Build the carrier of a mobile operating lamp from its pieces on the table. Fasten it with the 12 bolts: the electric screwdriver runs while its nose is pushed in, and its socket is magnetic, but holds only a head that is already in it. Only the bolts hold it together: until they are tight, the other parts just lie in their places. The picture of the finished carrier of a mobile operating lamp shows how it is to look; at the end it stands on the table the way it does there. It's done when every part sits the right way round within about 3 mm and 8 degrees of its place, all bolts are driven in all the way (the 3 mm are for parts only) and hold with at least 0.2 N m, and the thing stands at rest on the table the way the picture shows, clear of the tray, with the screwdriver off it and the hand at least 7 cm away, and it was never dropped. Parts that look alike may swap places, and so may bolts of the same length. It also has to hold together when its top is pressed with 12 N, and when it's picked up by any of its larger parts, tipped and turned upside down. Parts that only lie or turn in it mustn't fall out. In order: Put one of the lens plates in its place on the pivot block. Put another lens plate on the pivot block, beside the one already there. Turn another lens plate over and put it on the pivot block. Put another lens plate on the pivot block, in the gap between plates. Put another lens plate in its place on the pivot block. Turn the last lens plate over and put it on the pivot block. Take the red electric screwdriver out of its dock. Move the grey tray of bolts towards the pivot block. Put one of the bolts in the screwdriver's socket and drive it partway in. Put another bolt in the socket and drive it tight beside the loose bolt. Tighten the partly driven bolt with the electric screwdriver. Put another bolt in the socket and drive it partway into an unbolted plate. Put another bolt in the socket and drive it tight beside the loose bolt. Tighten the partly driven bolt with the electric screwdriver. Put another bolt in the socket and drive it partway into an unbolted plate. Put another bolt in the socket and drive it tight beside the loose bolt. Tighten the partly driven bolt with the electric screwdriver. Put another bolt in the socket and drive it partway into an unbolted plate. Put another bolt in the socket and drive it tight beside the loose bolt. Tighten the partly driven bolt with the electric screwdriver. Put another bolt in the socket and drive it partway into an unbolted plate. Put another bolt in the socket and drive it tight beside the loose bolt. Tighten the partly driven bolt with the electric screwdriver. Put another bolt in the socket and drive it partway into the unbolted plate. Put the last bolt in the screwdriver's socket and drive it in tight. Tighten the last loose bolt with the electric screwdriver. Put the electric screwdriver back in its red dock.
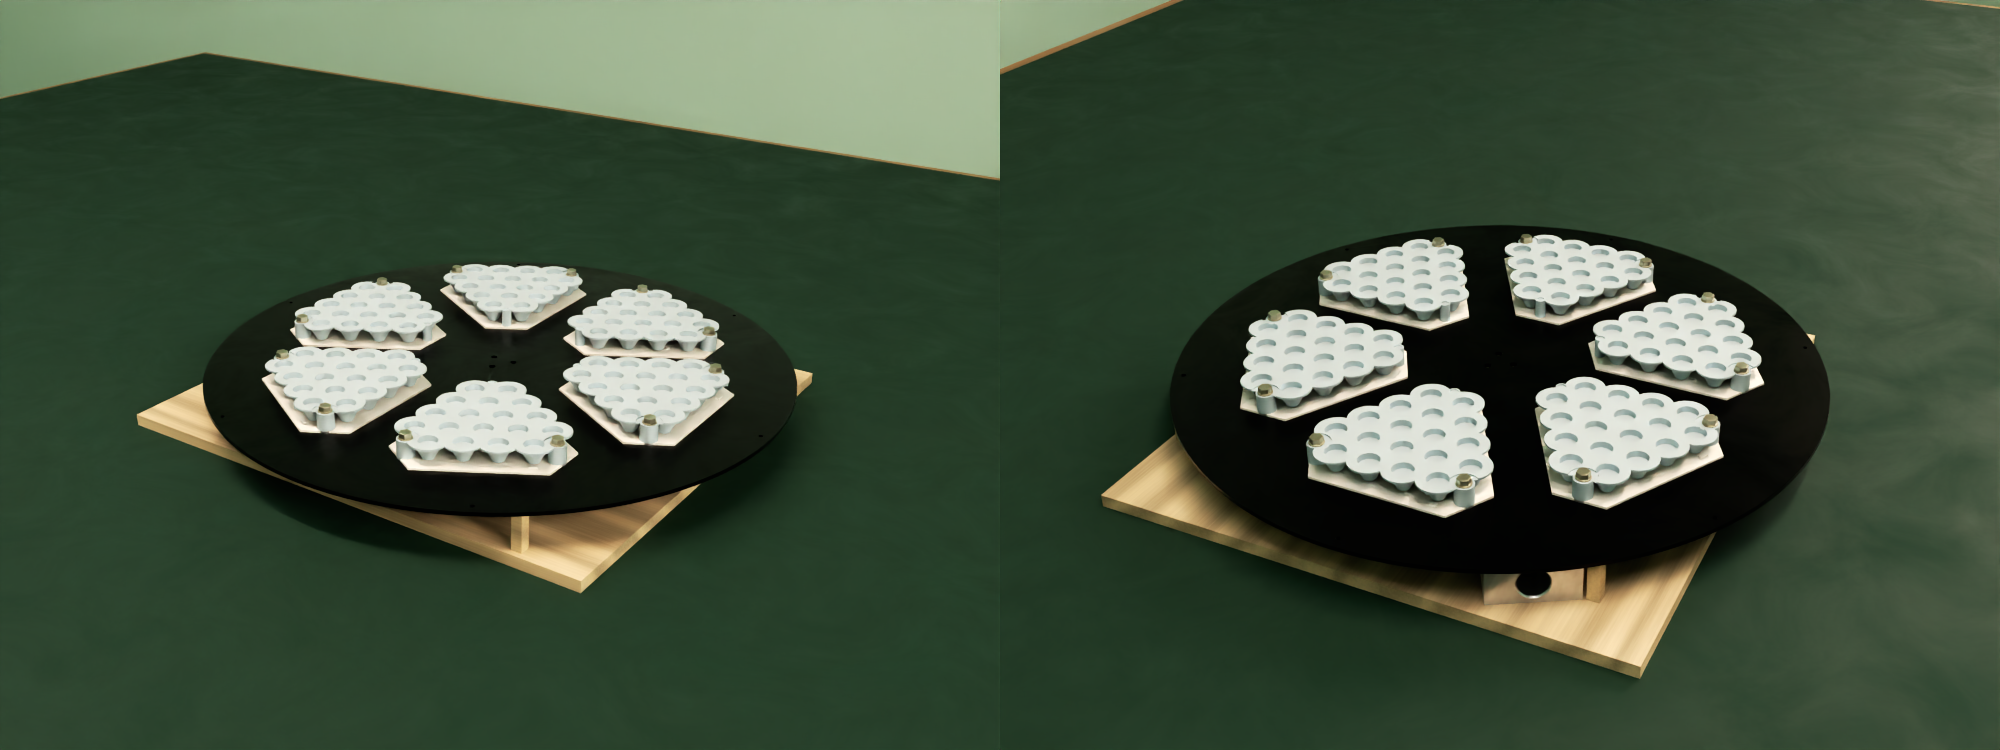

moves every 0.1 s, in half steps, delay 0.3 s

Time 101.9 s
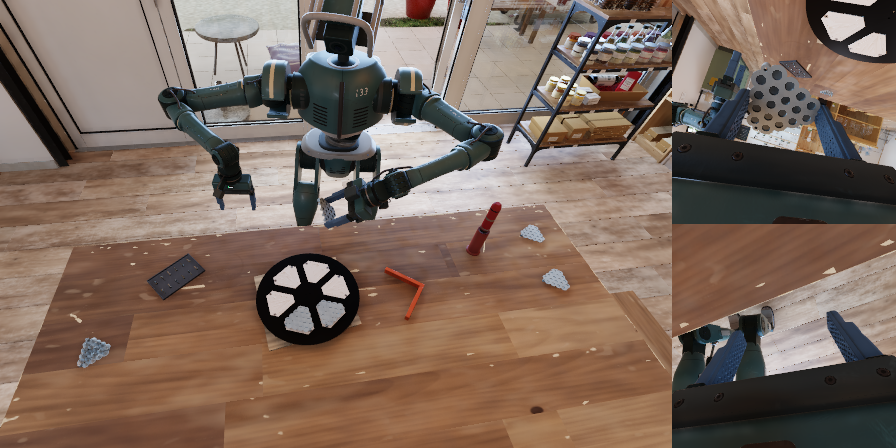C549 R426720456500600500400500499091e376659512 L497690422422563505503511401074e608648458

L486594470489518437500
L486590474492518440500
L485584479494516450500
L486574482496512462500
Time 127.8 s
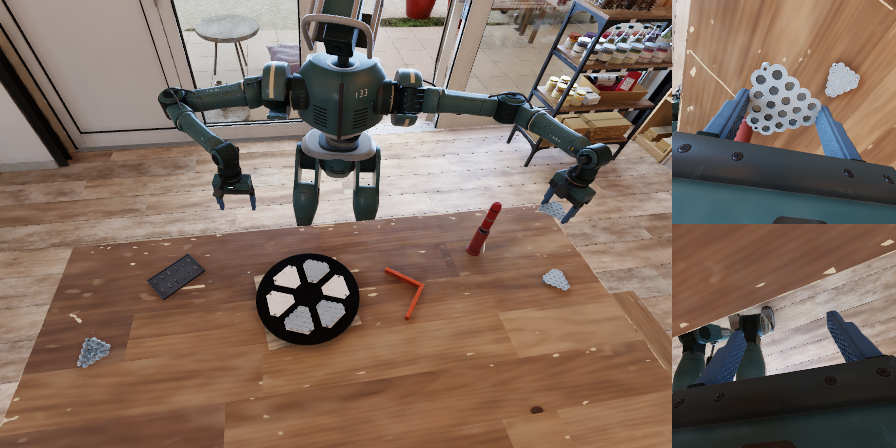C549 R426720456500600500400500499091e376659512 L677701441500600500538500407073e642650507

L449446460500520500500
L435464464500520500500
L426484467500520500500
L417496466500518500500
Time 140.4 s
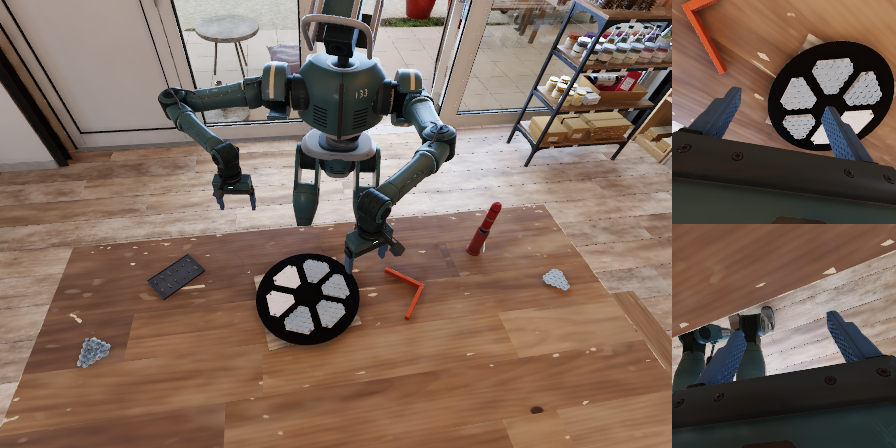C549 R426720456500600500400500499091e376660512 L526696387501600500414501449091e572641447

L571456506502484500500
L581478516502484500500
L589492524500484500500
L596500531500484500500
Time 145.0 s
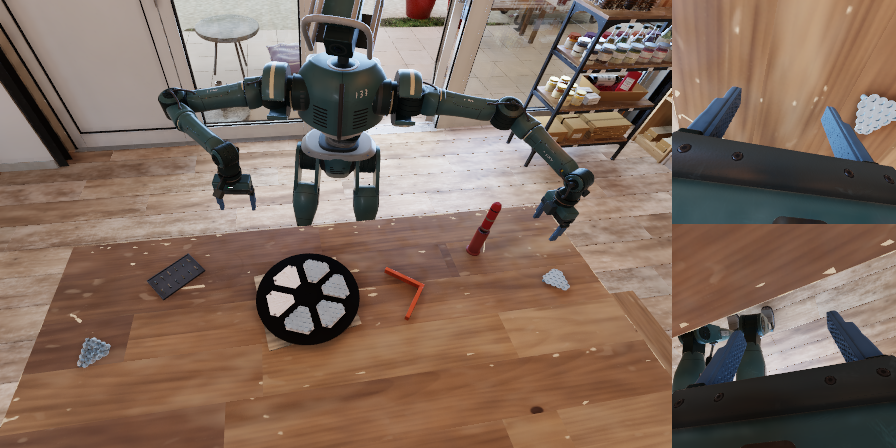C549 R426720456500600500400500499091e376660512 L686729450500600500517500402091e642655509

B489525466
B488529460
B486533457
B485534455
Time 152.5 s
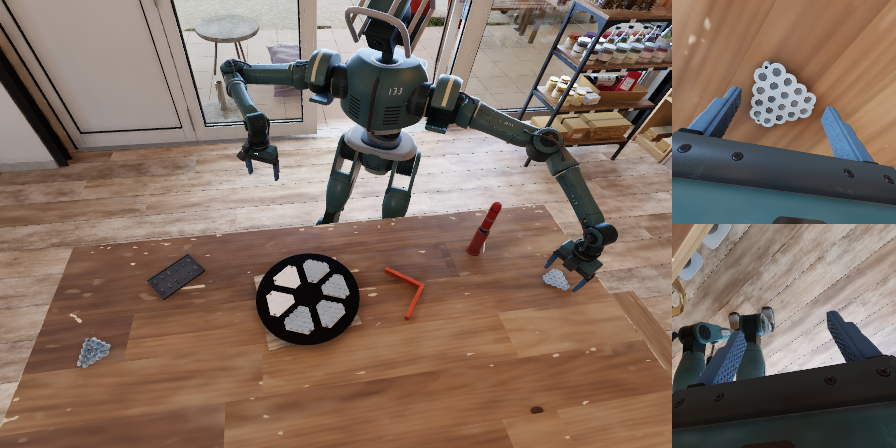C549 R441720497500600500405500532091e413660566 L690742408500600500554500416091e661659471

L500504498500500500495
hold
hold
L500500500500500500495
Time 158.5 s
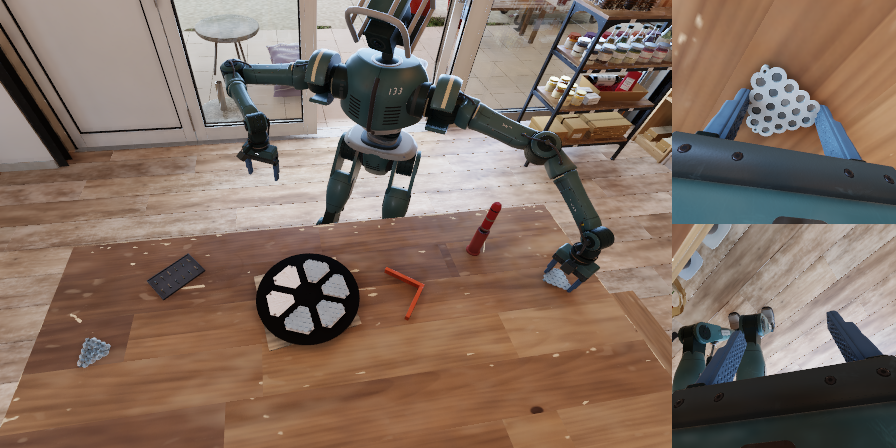C549 R441720497500600500405500532091e413660566 L690746408500600500555500416073e660660470

L472462485500504500500
L457472480500504500500
L439486472500506500500
L422494461500508500500
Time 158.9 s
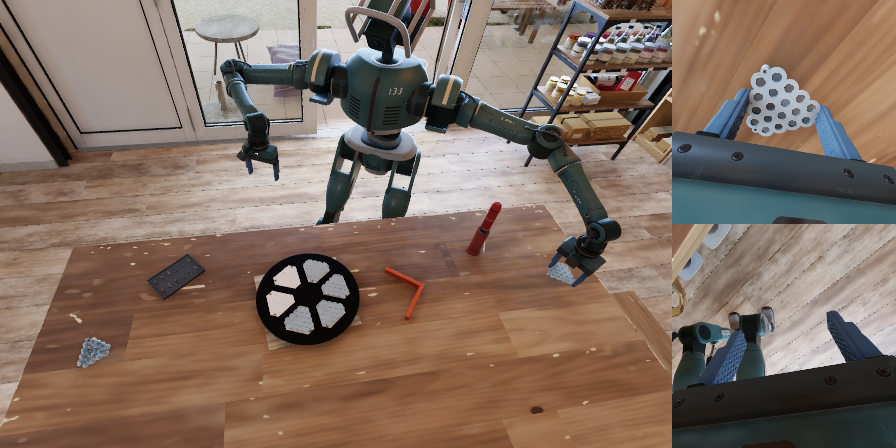C549 R441720497500600500405500532091e413660566 L688736407500600500554500416073e662657474

L411498457500510500500
L405498458500512500500e477492466
Re500500500 L404498459500510502500
L404502461500510502500e471496461
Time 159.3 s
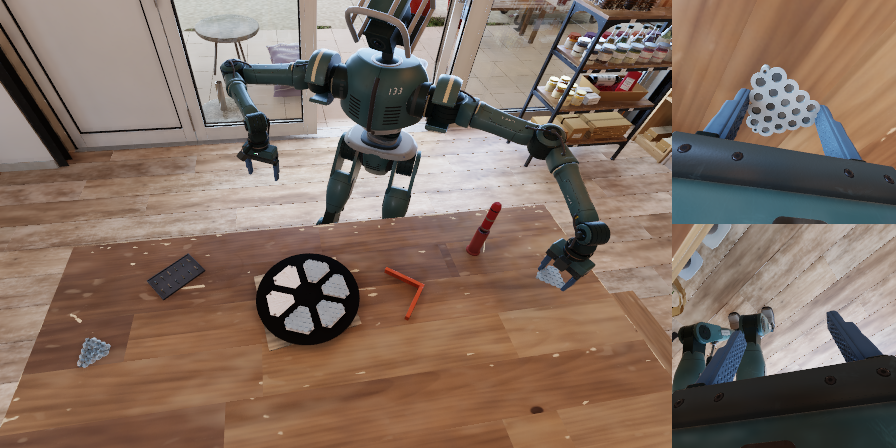C549 R441720497500600500405500532091e413660566 L675733401500600500550500414073e661656473

L407500466500510500500
L410496472500510500500
L408498480500510500500
L401494484500510500500
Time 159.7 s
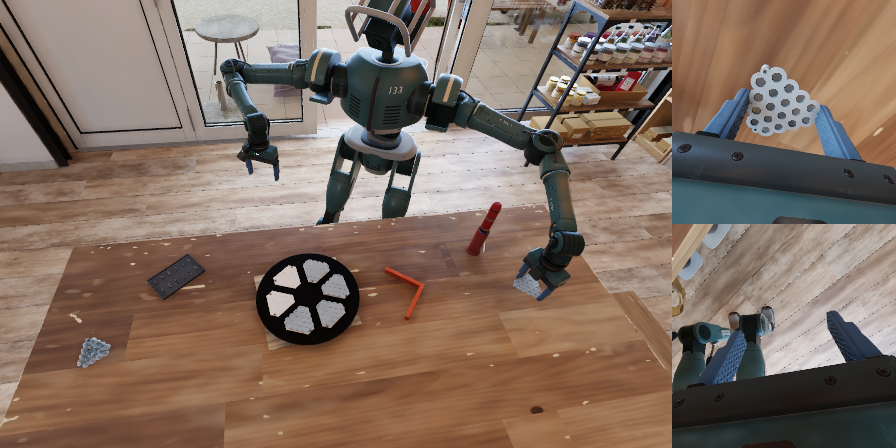C549 R441720497500600500405500532091e413659566 L652733392500600500542500409073e656656465

L397494487500510500500
L398496489500510500500e467492468
L402498492500510500500
L407498493500510502500
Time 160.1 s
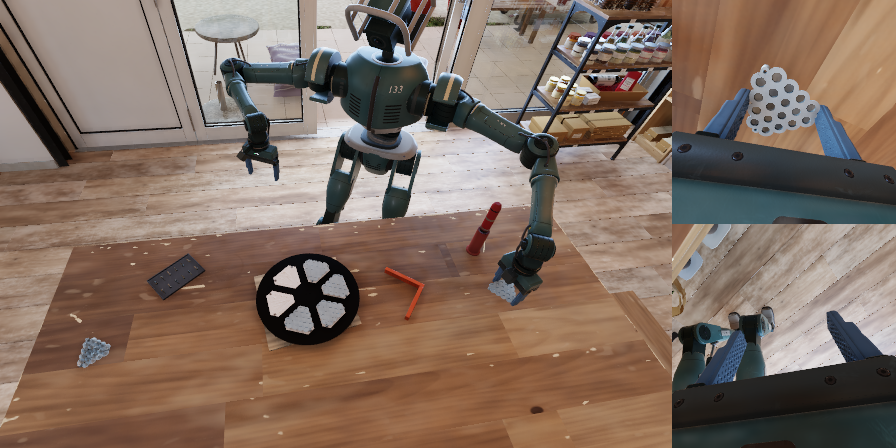C549 R441720497500600500405500532091e413659566 L631732388501600500535500406073e650655458

L405500495500510502500
L400502492500510500500
L398502491500510500500e443496463
L398498491500510500500
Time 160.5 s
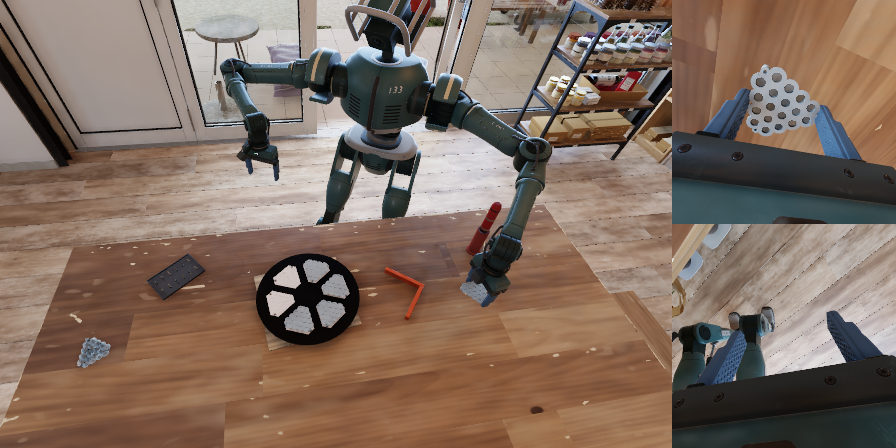C549 R441720497500600500405500532091e413659566 L609732386500600501528501404073e642654452

L400494490498510500500
L399496495498510500500
L402498498500510500500
L402498502500510500500
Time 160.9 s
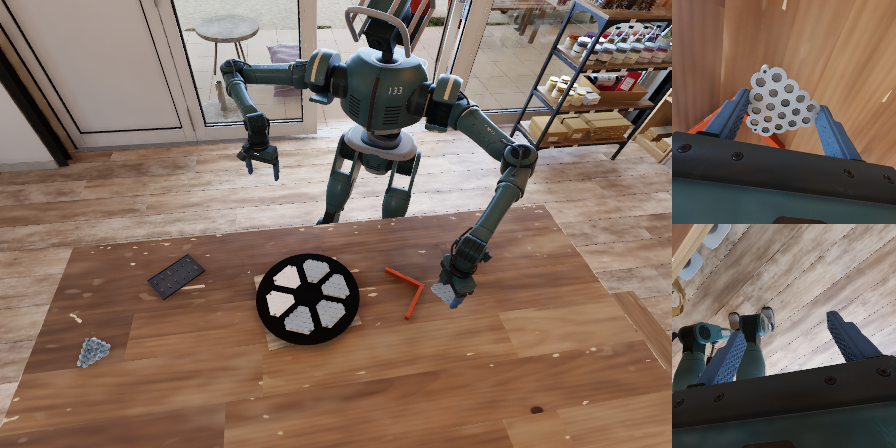C549 R441720497500600500405500532091e413660566 L589732385501600501522501402073e630654444

L404496508500510502500
L405494516500510500500
L406492520500510500500
L404492522498510500500
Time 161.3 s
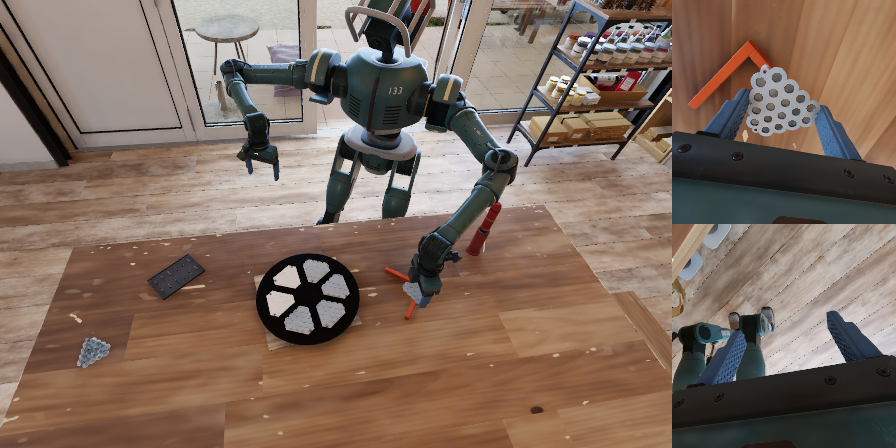C549 R441720497500600500405500532091e413659566 L565731385500600500513500401073e615655439

L407496524498510500500
L410500527500510500500e432498498
Re500502500 L412504527500508502500
L417504523500508502500e433506504
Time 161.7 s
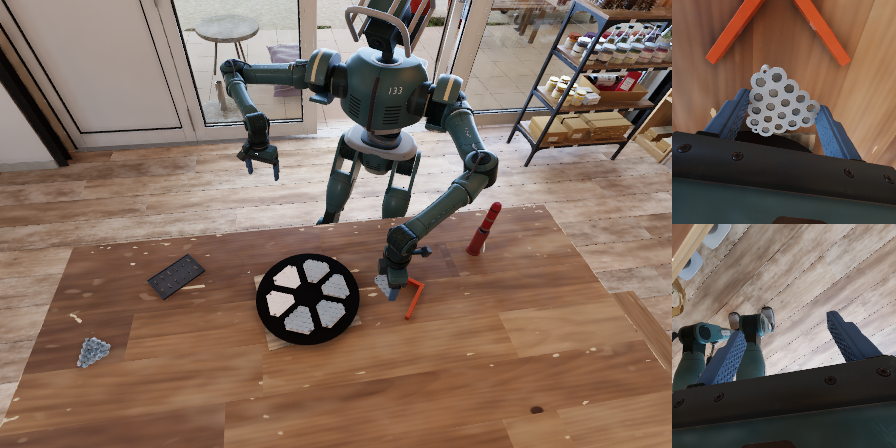C549 R441720497500600500405500532091e413660566 L546730389501600500506500400073e602655437

Re500506502 L432510518500508500500
L447510511498506500500
L467520507
L484516499
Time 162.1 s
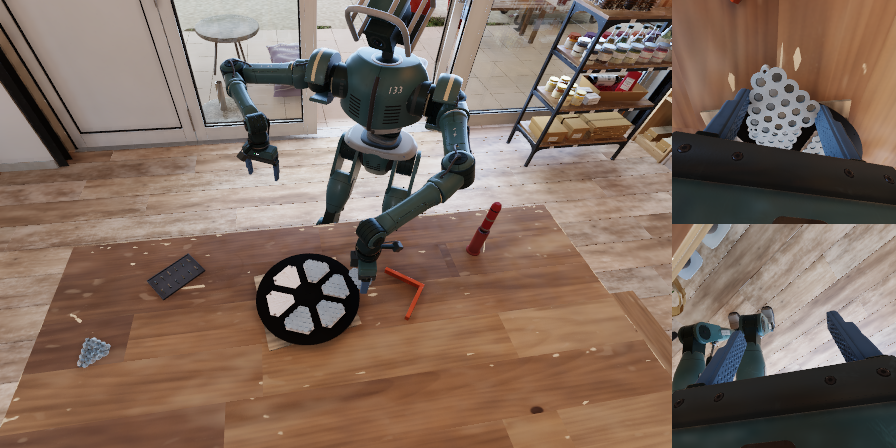C549 R441719497500600500405500532091e413659566 L525730396500600500499500400073e587656437

L496512499
hold
L500500500
L500500500
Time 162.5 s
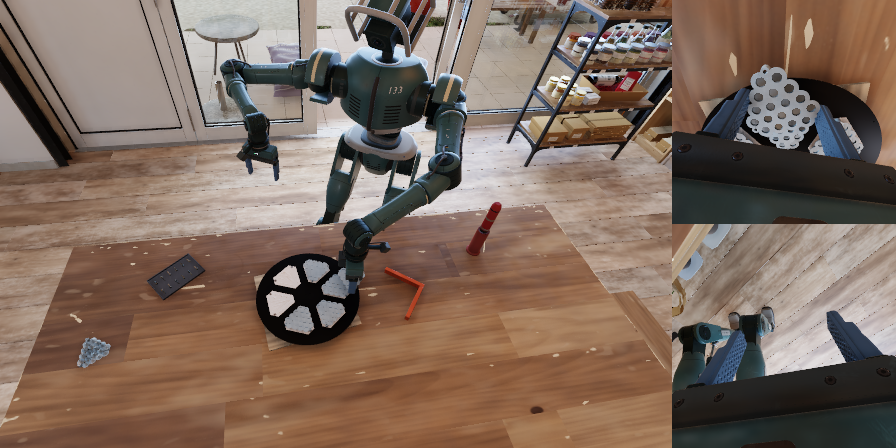C549 R441720497500600500405500532091e413660566 L519734397500600500497500400073e579659439

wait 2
B500499501
B500497502
B501495503
B501493505
B501491506
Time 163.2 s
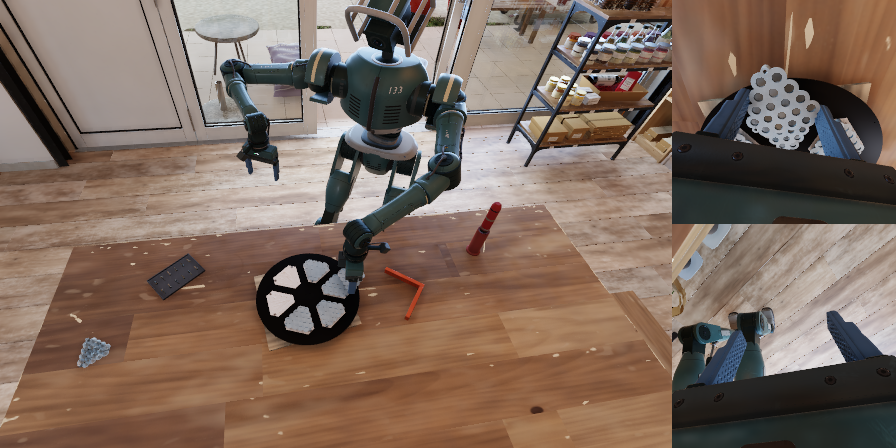C549 R441720497500600500405500532091e413660566 L519734397500600500497500400073e579659439

B501489507
B501487508
B501486510
B502484511
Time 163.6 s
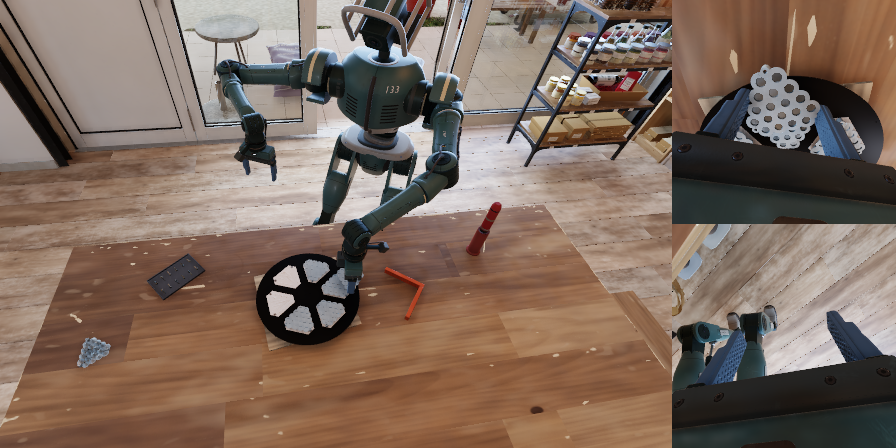C549 R439720496500600500405500531091e410660565 L518734397500600500499500400073e577659440

B502482513
B502480514
B502478515
B503477515
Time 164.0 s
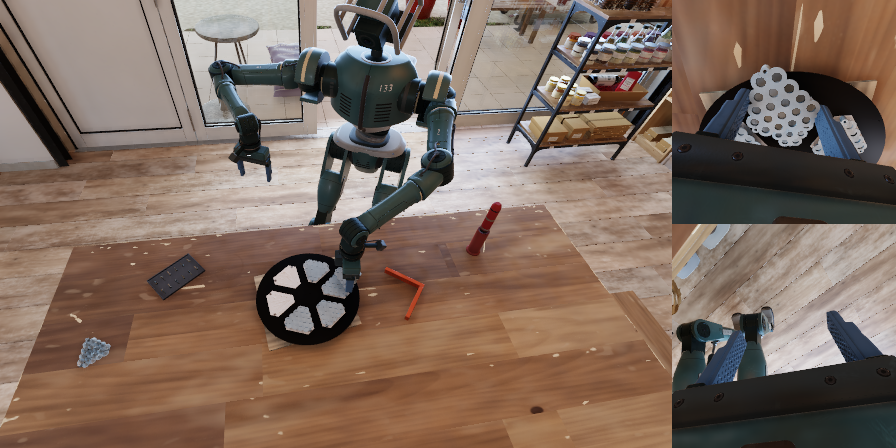C549 R434720494500600500404500528091e403660563 L516734398500600500502500400073e574659443

B503476516
B503474518
B503472519
B503471520
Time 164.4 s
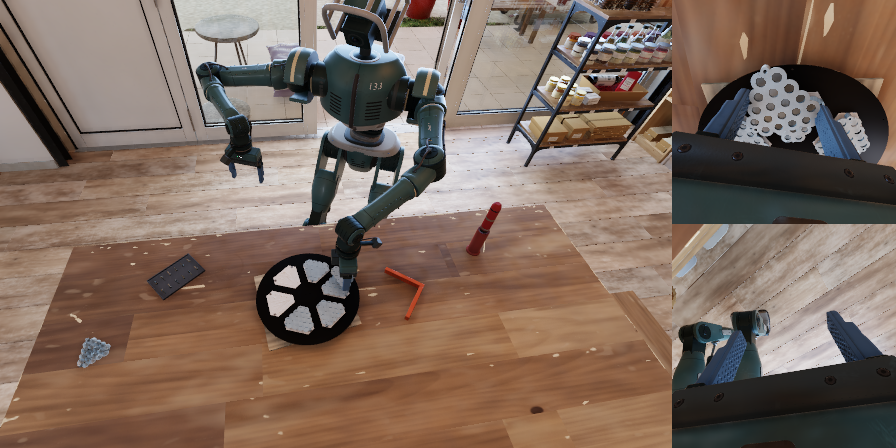C549 R427720492500600500403500523091e393660559 L514734400500600500506500400073e570659446

B503470521
L500500500502500500500 B503468522
B504467522
B504466523
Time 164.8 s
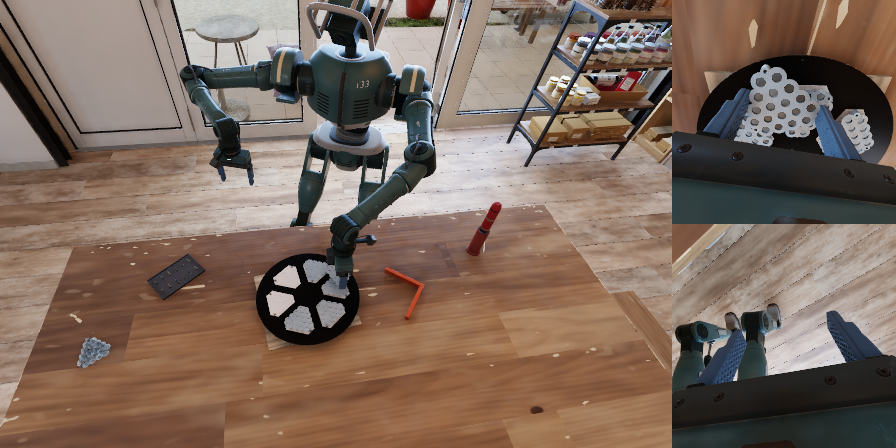C549 R418720488500600500401500517091e381660553 L510734401500600500512500401073e564659451

B504465524
B504464524
B504463525
B504463526
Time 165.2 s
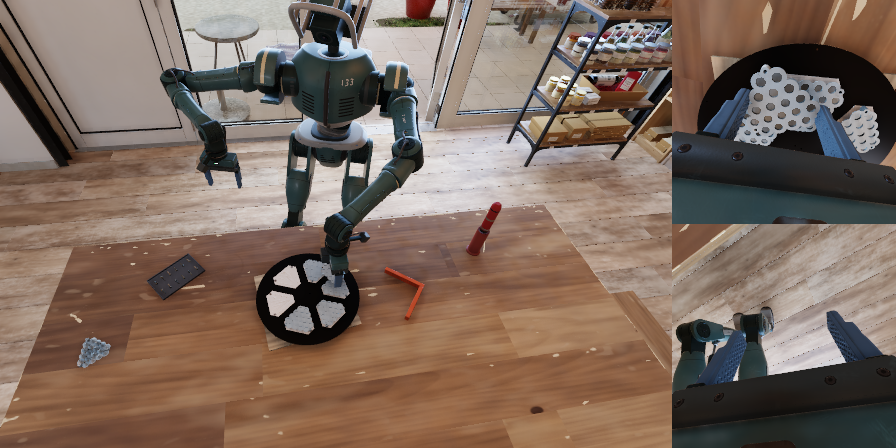C549 R409720482500600500401500510091e367660545 L506734403500600501519501402073e556660456

B505462526
B505461526
B505461526
B504461527
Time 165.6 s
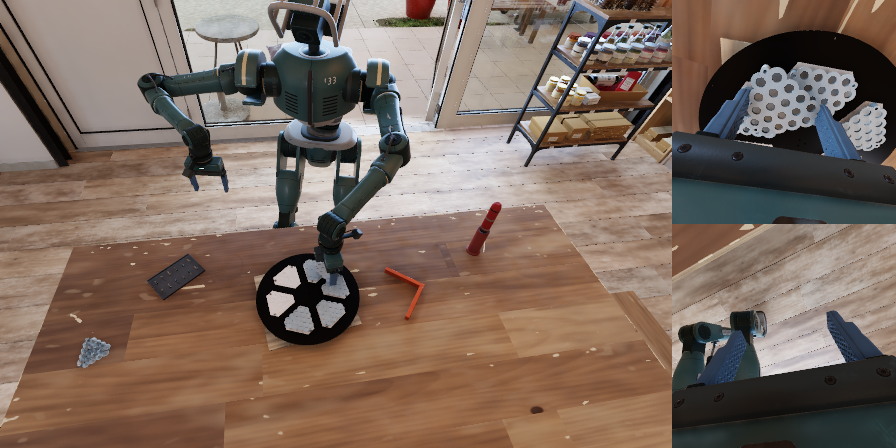C549 R398720476500600500400500503091e352660535 L502734404500600501527500404073e547660461

B504460527
B505460528
B505460528
B505460527
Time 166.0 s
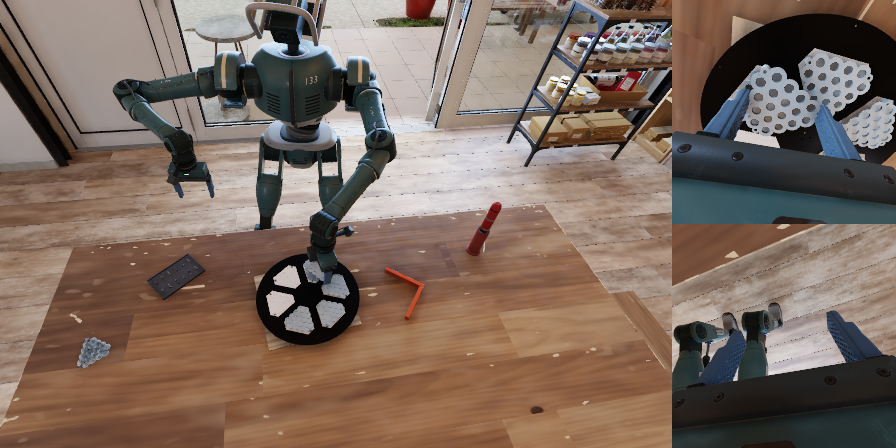C549 R389720469500600500400500495091e337660524 L497734405500600501534501406073e537660465

B505460527
B505460527
B504460527
B504460527
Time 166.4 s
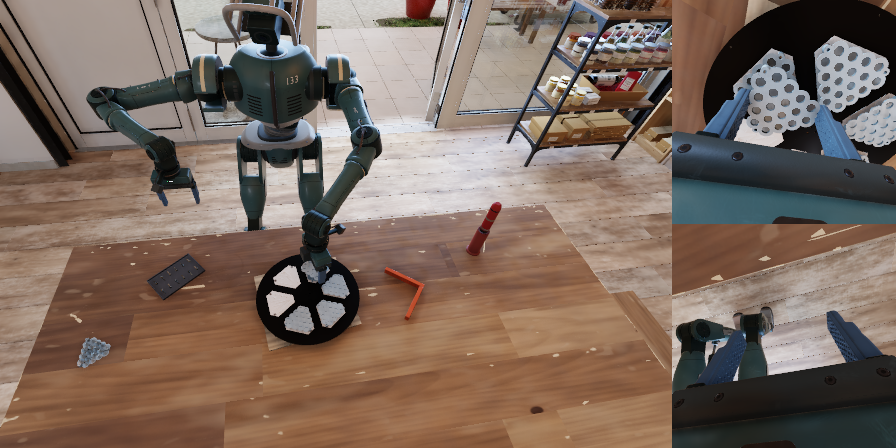C549 R377720459500600500401500486091e322660510 L492734405500600501542500409073e527660469

B505461527
B505462526
B504463525
B504463525
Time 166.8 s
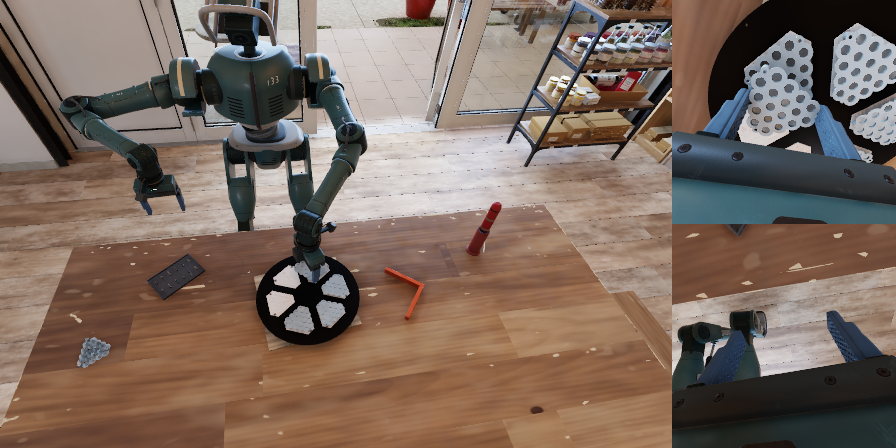C549 R369720451500600500402500479091e309660496 L487734405500600501549500413073e516660472

B504464525
B504465524
B504466523
B504467522
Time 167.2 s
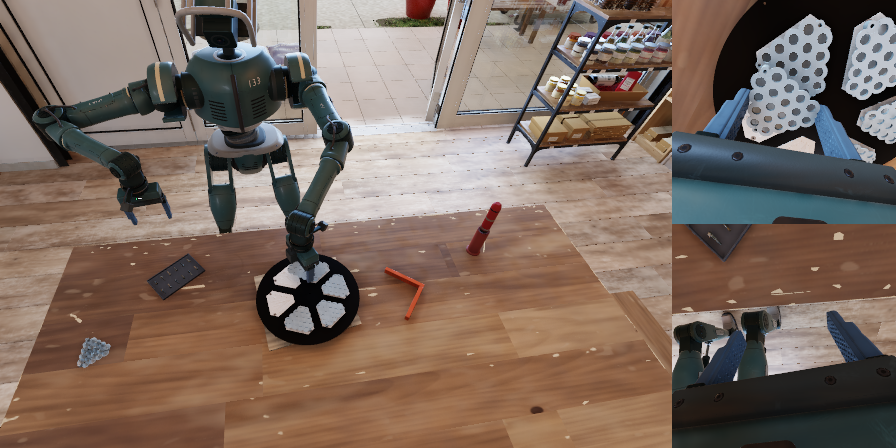C549 R360720440500600500405500470091e297660481 L482734405500600500557500418073e506660474

B504468522
B503469521
B503470520
B503472519
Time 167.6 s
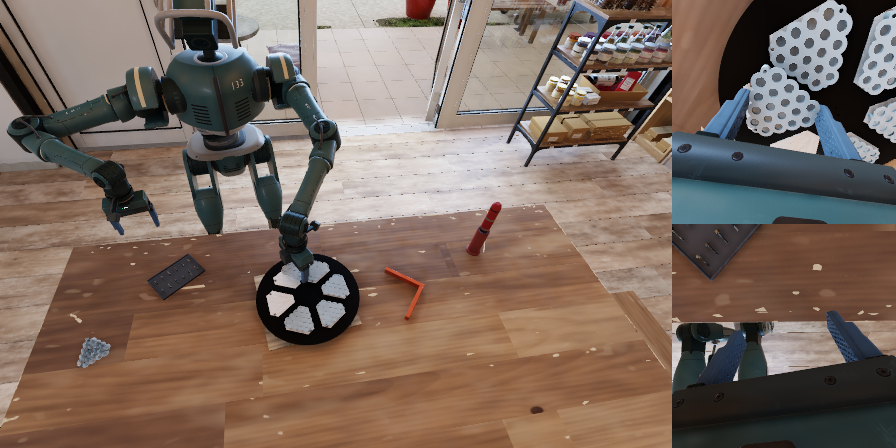C549 R354720430500600500407500464091e288660467 L477734404500600501562500422073e497660474

B503474518
B503475517
B503476516
B502478515
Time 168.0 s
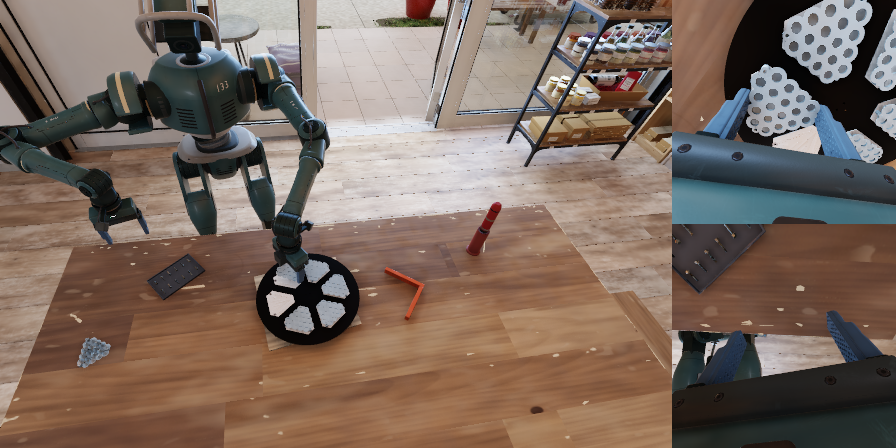C549 R348720422500600500409500458091e281660454 L473734403500600501567500426073e488660475

B502480514
B502482513
B502483512
B501485510
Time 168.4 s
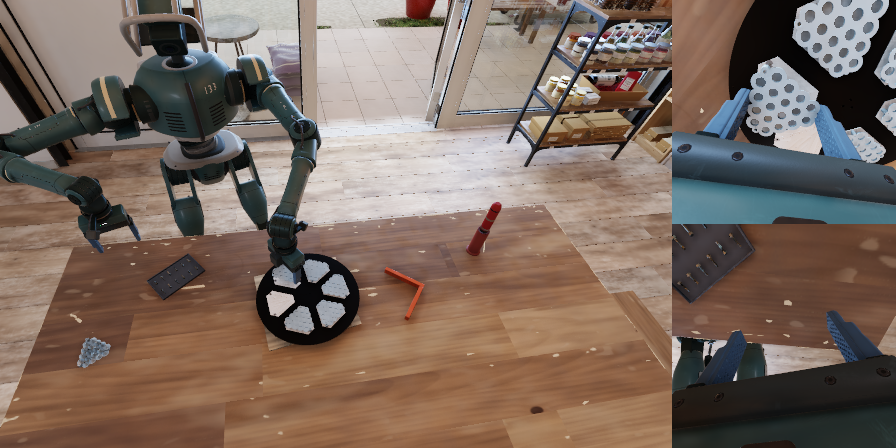C549 R345720415500600500411500454091e275660444 L471734403500600501570501429073e482660474

B501487509
B501489507
B501490506
B501492505
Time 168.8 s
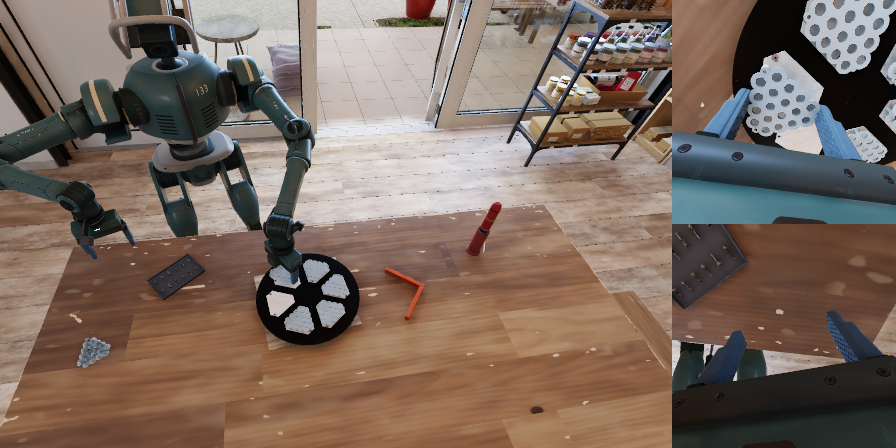C549 R343720410500600500413500451091e272660436 L469734402500600501573501431073e477660474

B501495504
B500497503
hold
hold
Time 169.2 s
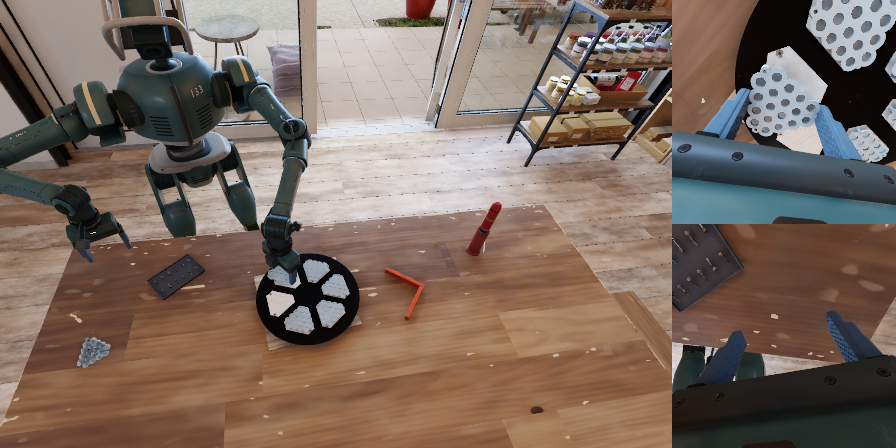C549 R341720407500600500414500449091e270660431 L467734401500600501574500433073e474660474

hold
hold
hold
hold
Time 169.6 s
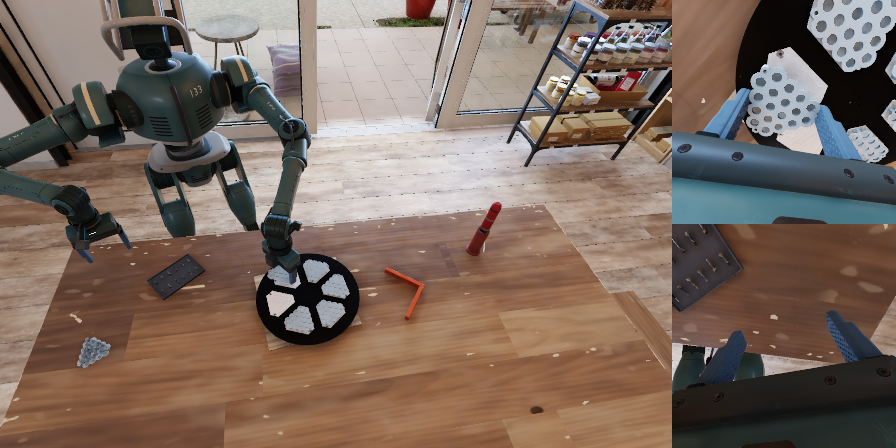C549 R341720407500600500414500449091e270660431 L468734402500600501574500433073e474660474

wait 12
L504506499
L510512500
L515520501
L519524502
L513522501500500498500
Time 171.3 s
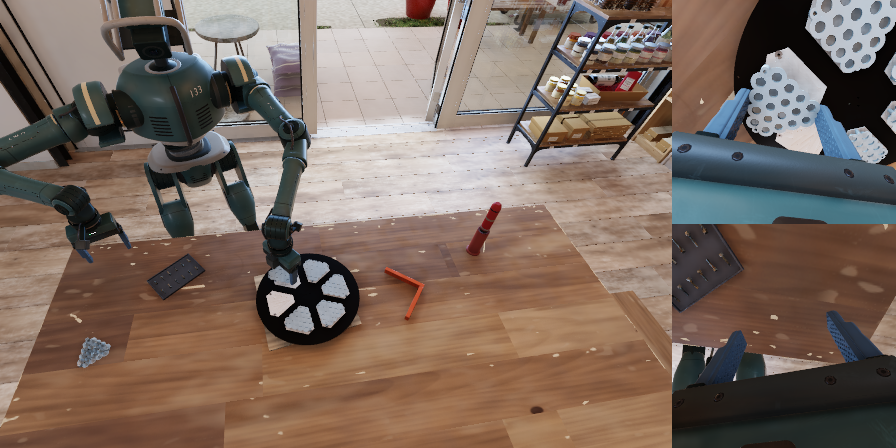C549 R341720407500600500414500449091e270660431 L468734402500600501574500433073e474660474

L508514500
L502508502
L500506502
hold
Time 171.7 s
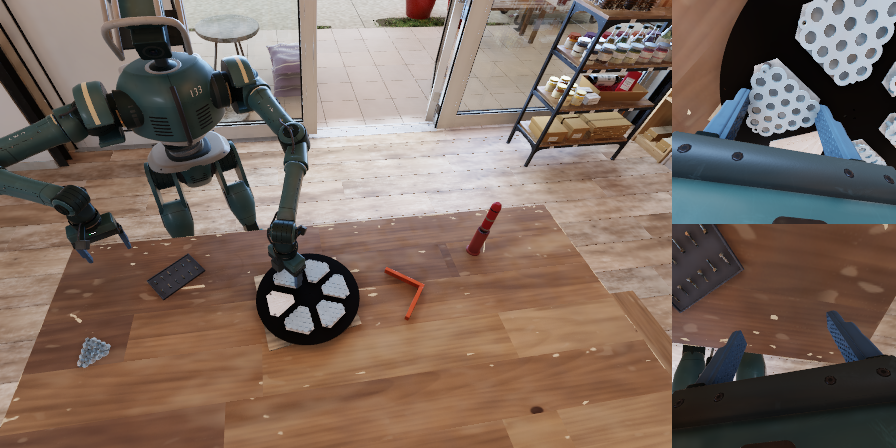C549 R341720407500600500414500449091e270660431 L471739402500600500574500433073e473663474

L500502500
hold
hold
hold
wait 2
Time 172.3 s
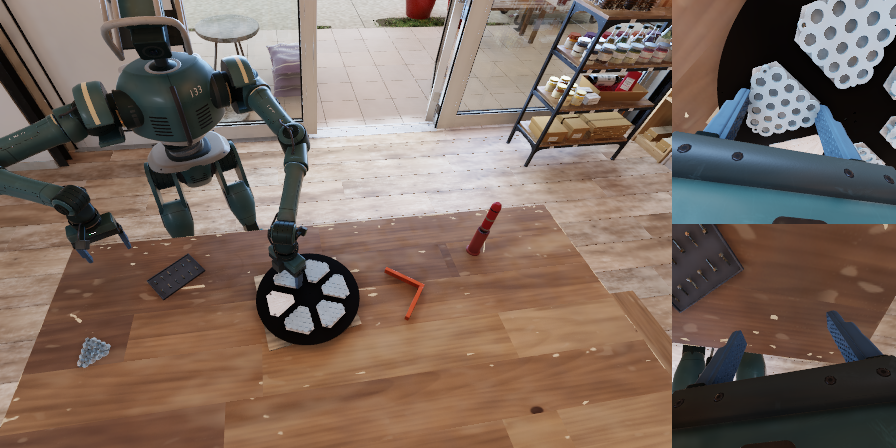C549 R341720407500600500414500449091e270660431 L472740402500600500574500433073e473663474

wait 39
L500502500500500500514
L500502500500500500510
hold
hold
R500500498 L500498500
R500502490500504500500 L500492498
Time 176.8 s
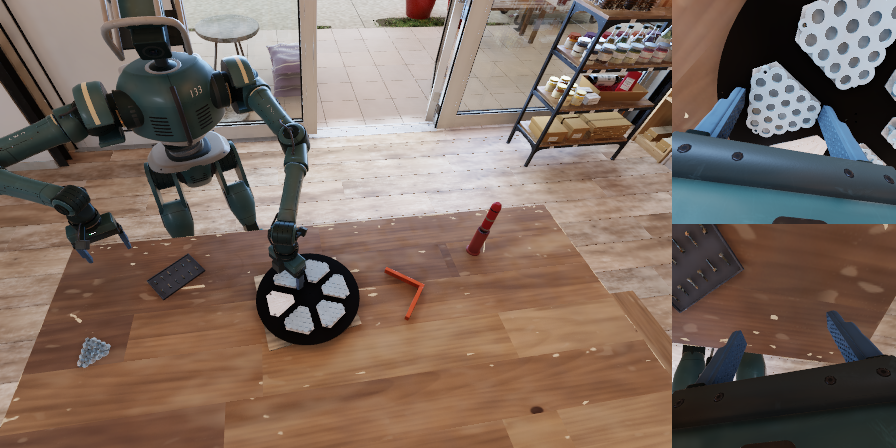C549 R341720407500600500414500449091e270660431 L472741402500600500574500433083e473664474

R502506479500508500500 L500486498
R504510462500514500500 L500472500
R507514443500520500500 L501462506
R507514425500524500500 L504458520
R504514413500528500500 L505462536500502500500
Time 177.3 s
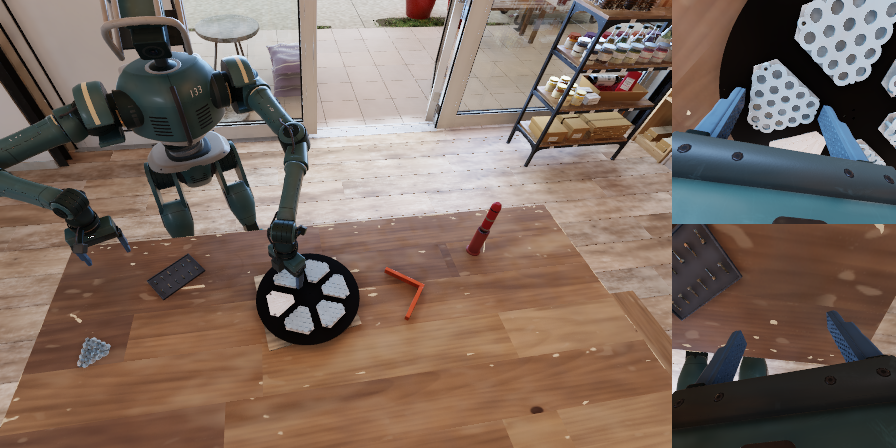C549 R341721404500600500412500452091e270660430 L471738402500600500574500433083e474663474

R505514407500530500500 L508470560500504500500
R507514407498532500500 L509480580500506500500
R507514409498532500500 L507488593502508502500
R506516411498532500500 L508490598502508502500
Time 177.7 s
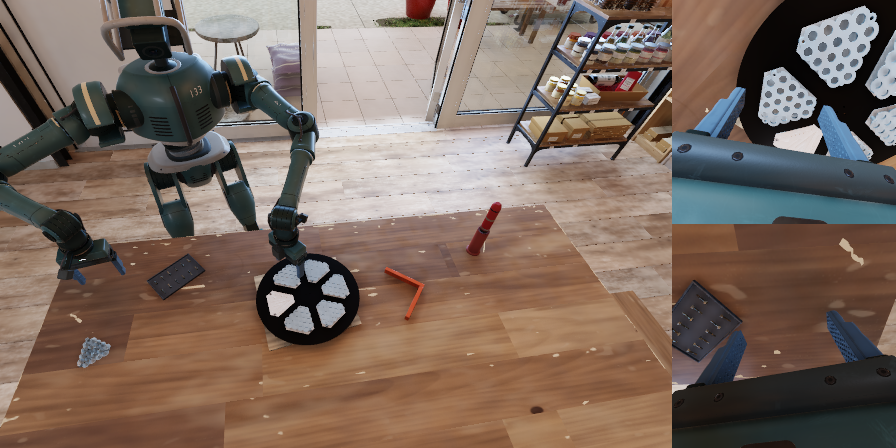C549 R342724387500600501404500470091e276663425 L472730408501600500574499432083e480657479

R504516409498530500500 L511490602500508502500
R504514409498530500500 L513490603500508500500
R504508420498526498500 L511488604502508500500
R503506434498520498500 L510488604502508502500e529486592
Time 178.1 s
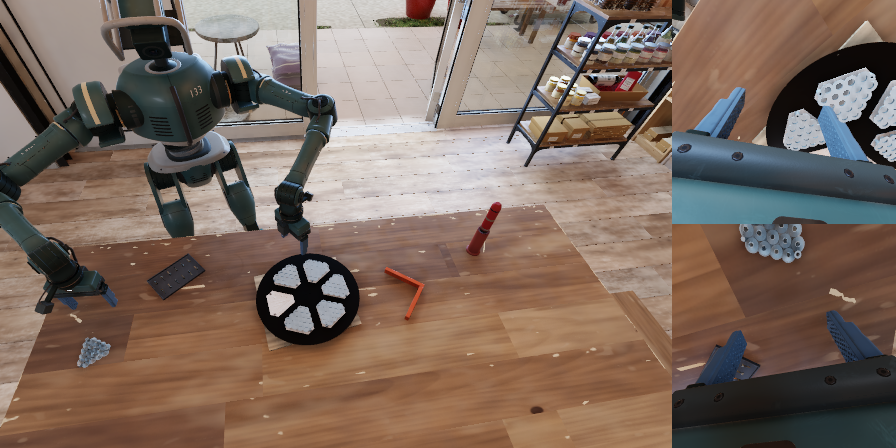C549 R343728367500600501400500494091e286667418 L475727428501600500570499428083e494651495

R501502455498514500500 L512490606502510502500
R501500473498510500500 L514492607502510502500
R499500486 L516492605502508500500
L515492601502508500500
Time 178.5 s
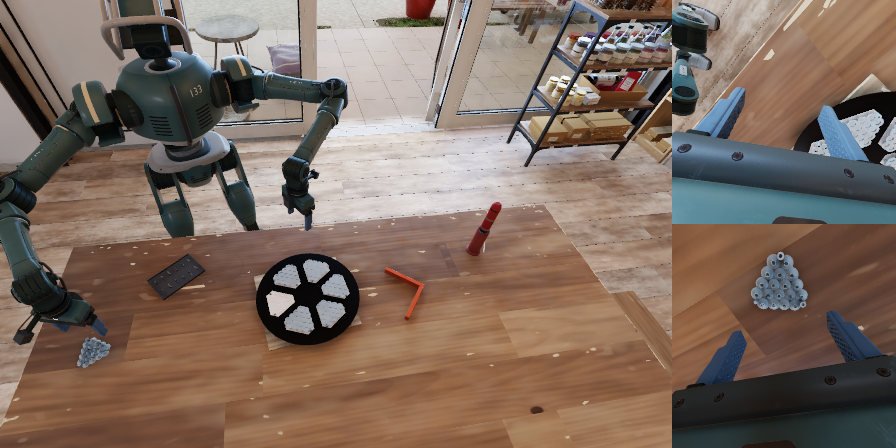C549 R343729351501600501401500512091e298669412 L477724451500600499565499424083e503648516

L513492589502508500500
L511492573500506500500
L509494551
L505496532502502502500
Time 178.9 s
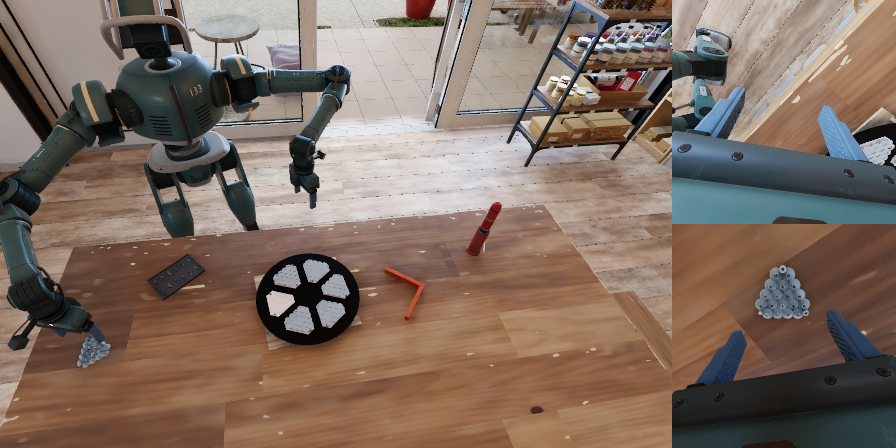C549 R343729348500600500401500515091e302669411 L481722473501600500560499420083e506649539

L503498514
L501500504
hold
hold
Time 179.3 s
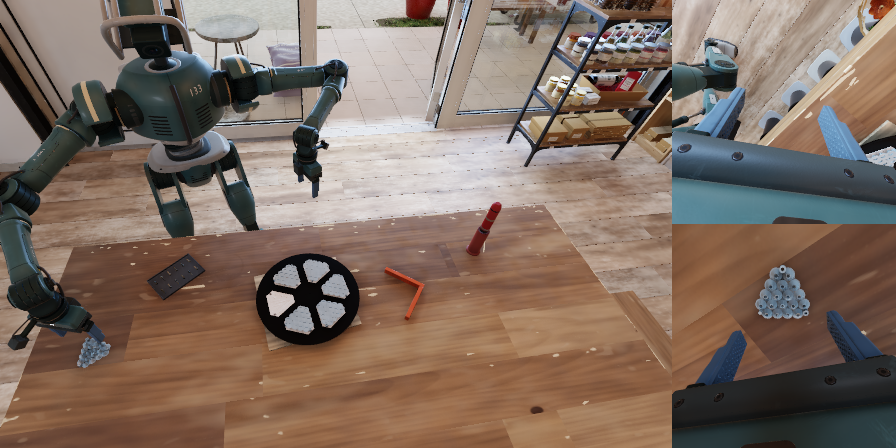C549 R343729348500600500401500515091e301669411 L482721483500600500558500418083e504651553

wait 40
R500502500500506500500
R498504498500514500500
R497508496500524500500
R495510495500536500500
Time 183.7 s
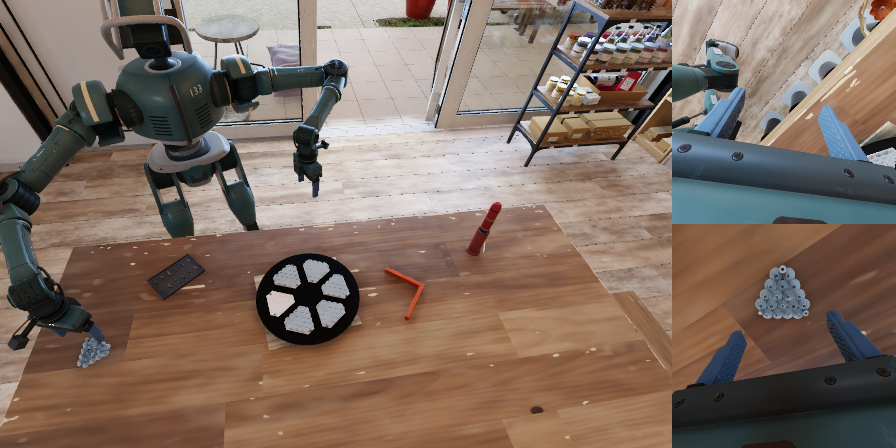C549 R343729348500600500401500515091e301669411 L482721483500600500558500418083e504651554

R491514496500548500500
R489516494500558500500
R488518492500562500500
R488520492500564500500
